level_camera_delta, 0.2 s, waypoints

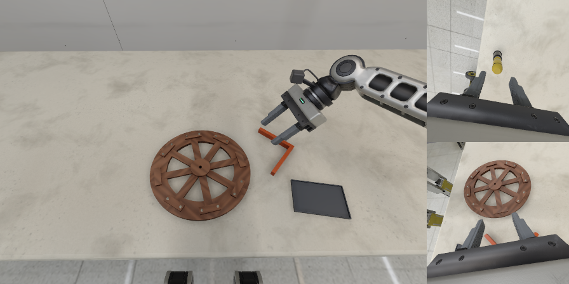R 157 399 339, -65 74 -15, -23 -1 97, 60. L -724 258 152, -1 100 0, -3 0 100, 52. Base. Head 0 53. Camera 538, 0 80 60, 100 0 0

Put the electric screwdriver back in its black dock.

done
